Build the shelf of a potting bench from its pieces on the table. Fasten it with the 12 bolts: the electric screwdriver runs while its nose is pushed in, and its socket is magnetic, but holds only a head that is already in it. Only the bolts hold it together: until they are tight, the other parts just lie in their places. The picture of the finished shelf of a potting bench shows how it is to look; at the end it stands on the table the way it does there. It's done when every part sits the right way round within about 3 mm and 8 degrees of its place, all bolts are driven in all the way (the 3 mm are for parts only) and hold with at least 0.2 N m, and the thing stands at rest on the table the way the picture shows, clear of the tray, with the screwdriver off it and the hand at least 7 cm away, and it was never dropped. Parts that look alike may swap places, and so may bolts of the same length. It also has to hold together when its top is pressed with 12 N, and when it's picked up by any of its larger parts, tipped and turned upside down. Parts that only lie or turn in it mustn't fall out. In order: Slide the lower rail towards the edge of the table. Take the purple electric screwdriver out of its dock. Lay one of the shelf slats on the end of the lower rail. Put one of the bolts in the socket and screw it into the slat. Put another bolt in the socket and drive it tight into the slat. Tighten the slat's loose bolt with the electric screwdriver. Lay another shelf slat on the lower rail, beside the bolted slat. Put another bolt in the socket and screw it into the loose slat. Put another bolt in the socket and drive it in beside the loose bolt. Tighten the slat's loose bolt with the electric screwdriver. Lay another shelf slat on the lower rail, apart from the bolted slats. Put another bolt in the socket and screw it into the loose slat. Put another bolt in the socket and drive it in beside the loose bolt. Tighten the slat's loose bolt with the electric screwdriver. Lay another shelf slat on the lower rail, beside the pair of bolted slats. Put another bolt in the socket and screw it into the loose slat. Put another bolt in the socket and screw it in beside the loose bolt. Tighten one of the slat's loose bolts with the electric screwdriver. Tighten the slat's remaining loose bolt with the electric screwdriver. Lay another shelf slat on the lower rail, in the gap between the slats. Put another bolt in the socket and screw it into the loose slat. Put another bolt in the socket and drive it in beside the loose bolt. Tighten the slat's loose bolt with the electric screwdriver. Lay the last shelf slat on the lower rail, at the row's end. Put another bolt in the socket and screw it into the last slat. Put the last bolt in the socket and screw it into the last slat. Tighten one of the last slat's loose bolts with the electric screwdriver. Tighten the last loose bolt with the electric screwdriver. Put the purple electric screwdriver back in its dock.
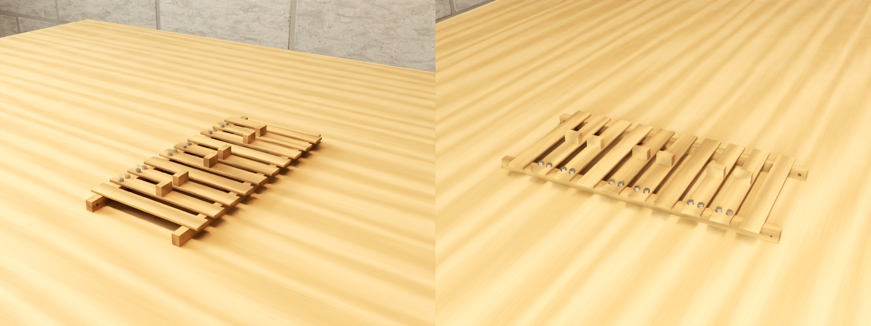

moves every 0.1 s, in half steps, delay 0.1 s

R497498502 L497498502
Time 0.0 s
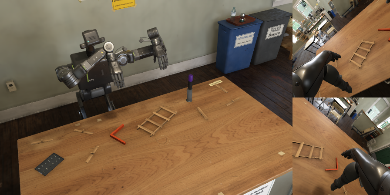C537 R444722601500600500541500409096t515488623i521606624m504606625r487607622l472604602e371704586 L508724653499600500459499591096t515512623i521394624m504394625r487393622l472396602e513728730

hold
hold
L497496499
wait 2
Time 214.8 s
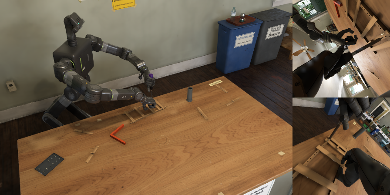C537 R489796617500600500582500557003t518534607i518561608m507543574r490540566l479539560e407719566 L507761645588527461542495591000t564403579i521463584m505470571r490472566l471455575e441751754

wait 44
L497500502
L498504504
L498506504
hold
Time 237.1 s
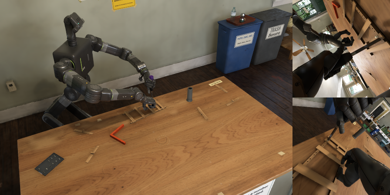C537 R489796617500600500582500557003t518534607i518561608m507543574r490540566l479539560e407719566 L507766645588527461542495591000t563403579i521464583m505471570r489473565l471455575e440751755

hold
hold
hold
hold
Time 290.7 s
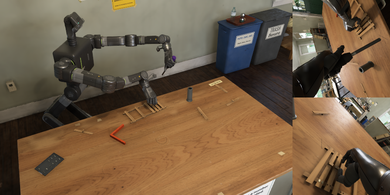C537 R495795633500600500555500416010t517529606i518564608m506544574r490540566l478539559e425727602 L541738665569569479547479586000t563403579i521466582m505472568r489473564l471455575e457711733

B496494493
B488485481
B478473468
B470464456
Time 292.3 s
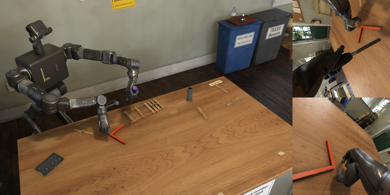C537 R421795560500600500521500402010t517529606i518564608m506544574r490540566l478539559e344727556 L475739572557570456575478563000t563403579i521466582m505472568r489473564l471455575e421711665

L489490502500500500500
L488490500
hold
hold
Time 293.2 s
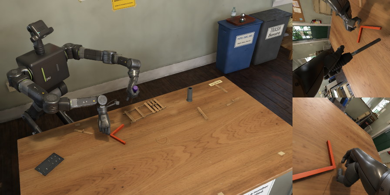C537 R421795560500600500521500402010t517529606i518564608m506544574r490540566l478539559e344727556 L475738573557570456575479563000t563403579i521466582m505472568r489473564l471455575e421711666

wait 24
R495498499t500501500 L493496500
R482498492500506500500i500499500 L483496494499500503500
R464498482500512500500t500503500i500497500 L467498487494500506500
R438502469500520500500t500502499i500498499m500500499r500500499l501500500 L445498477489500509500
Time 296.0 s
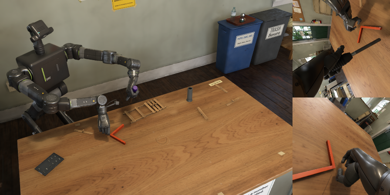C537 R420795559500600500519500402009t517530607i518564608m506544574r490540566l478539559e343727555 L474738572556570456575479563000t563403579i521466582m505472568r489473564l471455575e421711666

R418504458500526500500t500503499i500497499m500500497r500500497l501500498 L426496469485500511500
R402504451500532500500e445504442 L413496465484502512500
R398504448500534500500t500502499m500500497r500500497l501500497 L405496465482502513500
R396504449500534500500i500498500m500500497r500500497l500500497 L400502468481502516500
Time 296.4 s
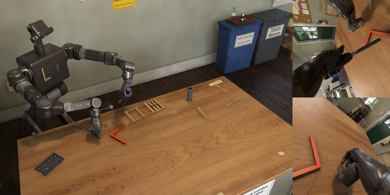C537 R406796552501600500503500400005t518533606i518561607m506544572r490540564l479539558e335728545 L462738566552569449576490564000t563403579i521466582m505472568r489473564l471455575e422716671

R398506453501534502500t500501500m500500497r500500497 L400502470481502516500
R397504454501536502500t500501500m500500497l500501498e434504455 L404502470481502516500
R396504452501536502500t500502500i500498499m500500497r500501498 L406498466481500516500
R400504452500534500500t500499501i500501501m500499504r500500502l500500502 L407500464481500516500
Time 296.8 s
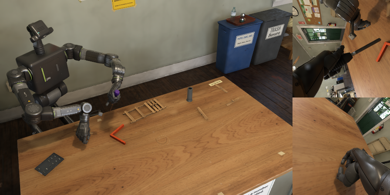C537 R386797542501600500480500402002t518534605i518559607m506544568r490540561l479539555e322730535 L442739559545566440577506564000t563403579i521466581m505472568r489473564l471455575e422723674

R399506450500534500500t500499501 L406502462480502514500
R403504452500534500500m500500504e429498469 L409504463482502513500
R402502455501534502500m500500502r500500502l500500502 L409500463482502513500
R401500453501534502500m500500502r500500502 L411498466483502515500
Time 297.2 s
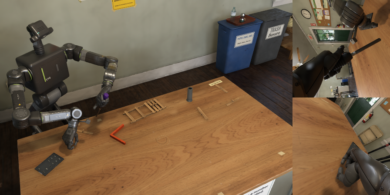C537 R367799532501600500458500409003t518534606i518560608m506543572r490540563l478539557e307730528 L424740551539562432576521562000t563403579i521466581m505472568r489473564l471455575e421729673

R397502454501534502500m500500502r500500502l500500502 L416500470483502515500
R397502454500534500500m500501502r500500502 L435500475485500511500
R397502458498534501500e420488486 L452500481491500508500
R406502457498532501500l501500501 L476496491
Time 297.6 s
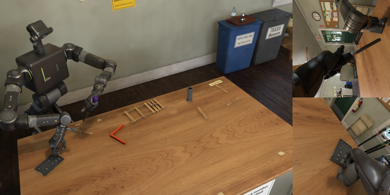C537 R347799523501600500438500422003t517534606i518560608m506543574r490540565l478539559e290730523 L408740544533557425574534558000t564403579i521466581m505472568r489473564l471455575e418734669

R413504458501530502500 L490496499498502501500
R430504462501526502500
R452502473500518500500
R476500486
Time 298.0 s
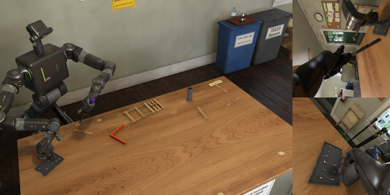C537 R330800514500600500423500436003t518534606i518560608m506543574r490540566l479539560e276727522 L405740542532556423574537557000t564403579i521466581m505472568r489473564l471455575e417736668

R491498496
hold
hold
hold
hold
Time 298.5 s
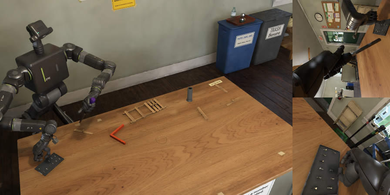C537 R327801512500600500421500439003t518534606i518560608m506543574r490540566l479539560e274727522 L405740542532556423574537557000t564403579i521466581m505472568r489473564l471455575e417736668

R499498503500502500500
hold
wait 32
R503498501
R510502501500498500500
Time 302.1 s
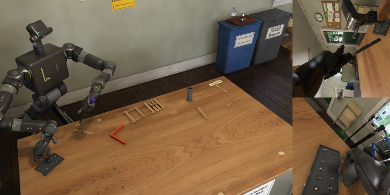C537 R327801512500600500420500440003t518534606i518560608m506543574r490540566l479539560e274727522 L405740542532556423574536557000t564403579i521466581m505472568r489473564l471455575e417736668

R519506501
R525510499500498500500
R527512498498498501500
R521514500
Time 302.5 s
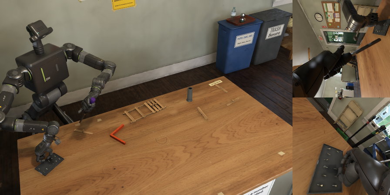C537 R331803512500600500421500439003t518534606i518560608m506543574r490540566l479539560e277728522 L405740542532556423574536557000t564403579i521466581m505472568r489473564l471455575e417736668

R513514502500498500500
R505514501
R504510502
hold
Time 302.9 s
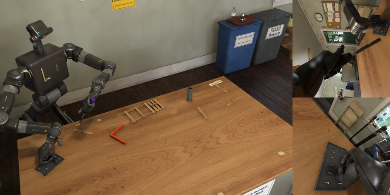C537 R333806511500600500422500438003t518534606i518560608m506543574r490540566l479539560e280730523 L405740542532556423574536557000t564403579i521466581m505472568r489473564l471455575e417736668

R499500503
R499500503i500499500
Rt500504500i500495500
hold
Rt500504500
Ri500496500
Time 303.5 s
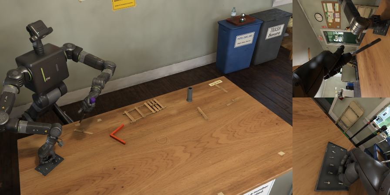C537 R333806511500600500422500438000t518536606i519557607m506543574r490540566l479539560e281731523 L405740542532556423574536557000t564403579i521466581m505472568r489473564l471455575e417736668

Ri501496500
Rt500502500i501496500
Rt500503500
Rt500499500i500500501
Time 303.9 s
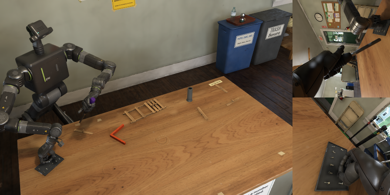C537 R333806511500600500422500438000t518538606i519553607m506543574r490540566l479539560e281731523 L405740542532556423574536557000t564403579i521466581m505472568r489473564l471455575e417736668

Rt501506496i501494497m500500498r500500499l500500499
Rt502512492i502489492m500500497r500500497l500500497
Rt502515490i502486490m500500497
Rm500500497r500500497
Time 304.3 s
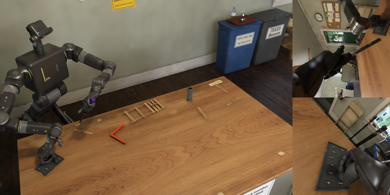C537 R333806511500600500422500438000t518540606i520552607m506544573r490540565l479539558e281731523 L405740542532556423574536557000t564403579i521466581m505472568r489473564l471455575e417736668

Rt502515491i503485490m500500497r500500497l501500498
Rm500500497l501501498
R499494503m500500497r500500497l501501498e502492499
R499488503m500500497r500500497l500500498
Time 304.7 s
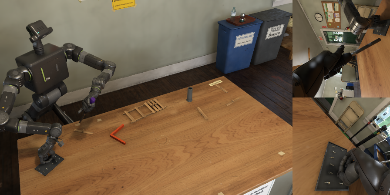C537 R333806511500600500422500438000t518540606i519552608m506544569r490540561l479540555e281731523 L405740542532556423574536557000t564403579i521466581m505472568r489473564l471455575e417736668

R500478500m500500497l500500498
R501472497t502516490m500500497r500501497l500500498
R501470497m500500497l500501498
R500474500m500501498
